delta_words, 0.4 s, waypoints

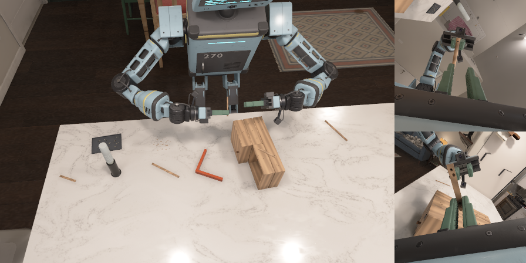R 115 913 782, 100 7 7, 10 -74 -66, 10. L 208 885 803, -100 0 -9, 6 -77 -64, 23. Base. Camera 1166, -1 80 60, 100 1 0

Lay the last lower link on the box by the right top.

R right 30 up 10 near 2 tipnear 2 tipright 4 close 3 L left 2 tipaway 0
